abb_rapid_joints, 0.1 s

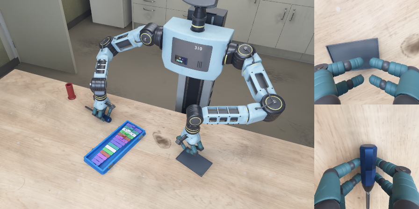R joints -3 65 -14 113 59 -87 37, 372 -373 20, -1 -3 -100, 99 -17 -1, 20, tips 19 -16 128, 19 20 131, -19 20 130, -19 -17 129. L joints 67 43 -85 110 -109 86 -48, 420 132 66, 0 0 -100, -42 -91 0, 8, tips 19 12 109, 19 -12 109, -19 -12 109, -19 12 109. Torso joints 674. Base. Camera 1144 276 987, -68 -29 -67, -42 91 3
T_ROB_R: MoveAbsJ [-2.5,64.8,-14.1,113.5,58.7,-87.1,36.8], vmax, fine, tool0;
T_ROB_R: g_MoveTo 19.8;
T_ROB_R: Set_thumb [18.8,-16.5,128.3];
T_ROB_R: Set_index [18.6,19.6,130.6];
T_ROB_R: Set_middle [-18.6,20.3,130.5];
T_ROB_R: Set_ring [-18.6,-16.6,129.0];
T_ROB_L: MoveAbsJ [67.5,42.6,-85.1,109.6,-109.3,85.8,-47.8], vmax, fine, tool0;
T_ROB_L: g_MoveTo 8.4;
T_ROB_L: Set_thumb [18.6,12.2,109.0];
T_ROB_L: Set_index [18.6,-12.5,109.0];
T_ROB_L: Set_middle [-18.6,-12.4,109.2];
T_ROB_L: Set_ring [-18.6,12.2,108.9];
Set_torso [673.8];
Set_base [0.0,0.0,0.0];

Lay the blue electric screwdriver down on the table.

T_ROB_R: MoveAbsJ [-2.4,64.7,-14.4,113.4,58.4,-87.0,36.9], vmax, fine, tool0;
T_ROB_R: g_MoveTo 4.9;
T_ROB_R: Set_thumb [18.8,-0.5,121.3];
T_ROB_R: Set_index [18.6,-10.5,114.6];
T_ROB_R: Set_middle [-18.6,-9.8,115.4];
T_ROB_R: Set_ring [-18.6,10.4,115.0];
T_ROB_L: Set_thumb [18.6,12.3,109.1];
T_ROB_L: Set_index [18.6,-11.9,109.1];
T_ROB_L: Set_middle [-18.6,-12.8,109.4];
T_ROB_L: Set_ring [-18.6,12.8,109.1];
